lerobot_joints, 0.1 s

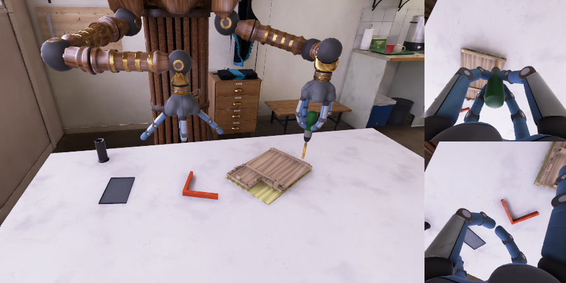R joints 32 81 -94 111 80 -90 79, 599 -44 169, 0 0 -100, 100 -1 0, 5, tips 0 -13 163, 146 0 157, 0 12 163, -146 0 158. L joints 71 75 -83 103 78 -100 -59, 634 463 206, -1 -3 -100, -2 100 -3, 30, tips 0 25 178, 25 0 178, 0 -24 178, -23 1 178. Torso joints 325. Base. Camera 1467 -108 629, -86 18 -48, 19 98 1
{"right_j1.pos": 32.2, "right_j2.pos": 80.6, "right_j3.pos": -94.1, "right_j4.pos": 110.5, "right_j5.pos": 79.6, "right_j6.pos": -89.5, "right_j7.pos": 79.1, "right_grip.pos": 3, "right_thumb_x.pos": 0.0, "right_thumb_y.pos": -12.5, "right_thumb_z.pos": 162.8, "right_index_x.pos": 146.3, "right_index_y.pos": 0.0, "right_index_z.pos": 157.1, "right_middle_x.pos": 0.4, "right_middle_y.pos": 12.4, "right_middle_z.pos": 162.8, "right_ring_x.pos": -146.1, "right_ring_y.pos": 0.0, "right_ring_z.pos": 157.6, "left_j1.pos": 71.3, "left_j2.pos": 74.6, "left_j3.pos": -82.9, "left_j4.pos": 103.1, "left_j5.pos": 78.2, "left_j6.pos": -99.7, "left_j7.pos": -58.8, "left_grip.pos": 15, "left_thumb_x.pos": 0.0, "left_thumb_y.pos": 25.1, "left_thumb_z.pos": 177.8, "left_index_x.pos": 24.8, "left_index_y.pos": -0.2, "left_index_z.pos": 178.1, "left_middle_x.pos": 0.2, "left_middle_y.pos": -24.1, "left_middle_z.pos": 177.6, "left_ring_x.pos": -23.4, "left_ring_y.pos": 0.5, "left_ring_z.pos": 177.6, "t1.pos": 325.0, "forward.pos": 0.0, "left.pos": 0.0, "turn_left.pos": 0.0}

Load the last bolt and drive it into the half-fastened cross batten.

{"right_j1.pos": 32.2, "right_j2.pos": 80.6, "right_j3.pos": -94.1, "right_j4.pos": 110.5, "right_j5.pos": 79.6, "right_j6.pos": -89.5, "right_j7.pos": 79.1, "right_grip.pos": 3, "right_thumb_x.pos": 0.0, "right_thumb_y.pos": -12.6, "right_thumb_z.pos": 162.8, "right_index_x.pos": 146.7, "right_index_y.pos": 0.0, "right_index_z.pos": 156.5, "right_middle_x.pos": 0.4, "right_middle_y.pos": 12.6, "right_middle_z.pos": 162.8, "right_ring_x.pos": -146.1, "right_ring_y.pos": 0.0, "right_ring_z.pos": 157.6, "left_j1.pos": 71.3, "left_j2.pos": 74.4, "left_j3.pos": -83.1, "left_j4.pos": 103.0, "left_j5.pos": 78.0, "left_j6.pos": -99.5, "left_j7.pos": -58.9, "left_grip.pos": 7, "left_thumb_x.pos": 1.0, "left_thumb_y.pos": -1.9, "left_thumb_z.pos": 160.8, "left_index_x.pos": -17.1, "left_index_y.pos": -1.2, "left_index_z.pos": 147.1, "left_middle_x.pos": 1.1, "left_middle_y.pos": 14.9, "left_middle_z.pos": 149.7, "left_ring_x.pos": 12.6, "left_ring_y.pos": 1.5, "left_ring_z.pos": 153.5, "t1.pos": 324.8, "forward.pos": 0.0, "left.pos": 0.1, "turn_left.pos": 0.0}
